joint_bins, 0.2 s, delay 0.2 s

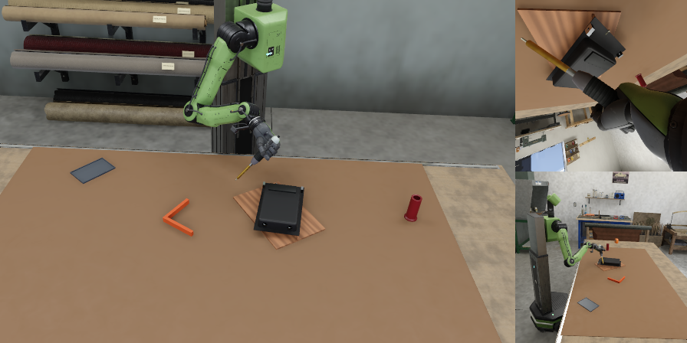R joints -7 31 129 -51 -100, 527 -324 985, 83 -54 16, 48 54 -69, 0, tips 35 63 103, 20 37 68, 5 37 67, -9 33 62. Torso joints 684. Base. Camera 1589 -1229 1953, -62 50 -60, 60 80 4

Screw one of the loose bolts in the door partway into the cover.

147 117 123 123 144 0 128 128 128 128 128 128 128 128 128 128 128 128 128 128 128 128
